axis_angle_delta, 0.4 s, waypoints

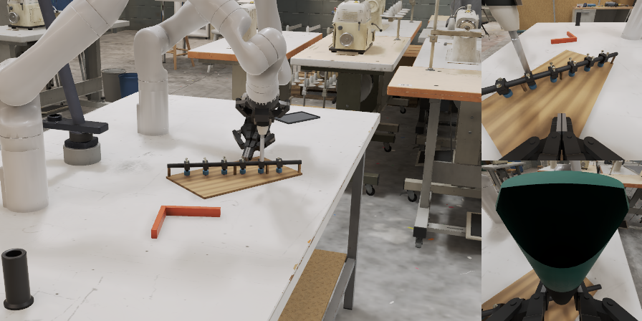R 503 39 922, -20 74 -65, 97 26 0, 30. L 436 138 789, 1 -82 -58, -100 -1 -1, 0. Camera 946 -1486 1326, -30 90 -31, 95 32 1

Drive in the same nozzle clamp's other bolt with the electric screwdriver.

right position: -0.1 0.1 0.6; rotation: -0.36 0.91 -0.22 0.1; gripper: 0.0
left position: -0.1 0.0 -1.1; rotation: 0.93 0.33 0.13 1.1
